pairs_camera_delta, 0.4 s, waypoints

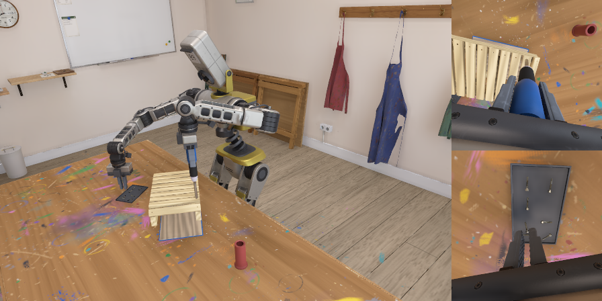R -503 177 1613, 6 91 42, 100 -2 -9, 10. L -122 39 1199, 6 91 41, 13 40 -91, 36. Base. Camera 868, -6 -91 -42

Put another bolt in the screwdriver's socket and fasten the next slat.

R: position x=+0 y=+3 z=+1 grip=+1 | L: position x=+0 y=+5 z=+1 rotation rx=+0.4 ry=+0.1 rz=+0.0 grip=-10 | base forward=+0 left=+0 turn_left=+0.0
